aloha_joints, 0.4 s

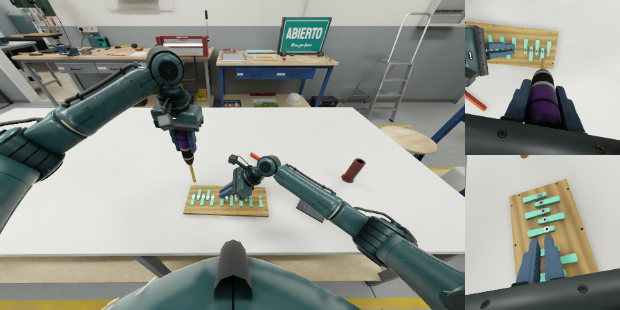R joints 40 21 -54 88 75 -64 138, 458 37 57, 0 71 -70, 100 -5 -5, 8. L joints 81 31 -64 97 84 -112 54, 469 133 267, 2 0 -100, 16 99 1, 32. Torso joints 382. Base. Head 0 42. Camera 113 0 557, 74 0 -67, 0 -100 0
[1.417, 0.545, -1.116, 1.701, 1.470, -1.952, 0.935, 0.29, 0.704, 0.371, -0.949, 1.536, 1.312, -1.111, 2.402, 0.07, 0.382, 0.000, 0.000, 0.000, 0.003, 0.733]

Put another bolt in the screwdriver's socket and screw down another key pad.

[1.422, 0.544, -1.112, 1.699, 1.474, -1.958, 0.937, 0.00, 0.770, 0.555, -0.947, 1.605, 1.329, -1.274, 2.476, 0.08, 0.379, 0.000, 0.000, 0.000, 0.003, 0.733]
